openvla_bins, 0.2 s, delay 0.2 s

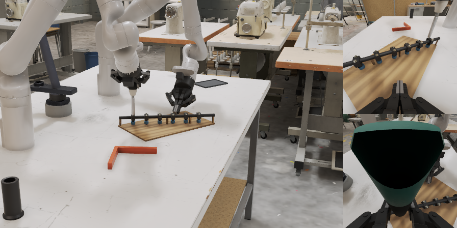R -135 -108 1608, 3 37 93, 100 4 -5, 30. L 21 -20 1783, -25 79 -56, -95 -10 29, 0. Camera 1326, 1 -95 -31

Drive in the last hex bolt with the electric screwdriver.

128 128 128 128 128 128 1 128 128 128 128 128 128 0
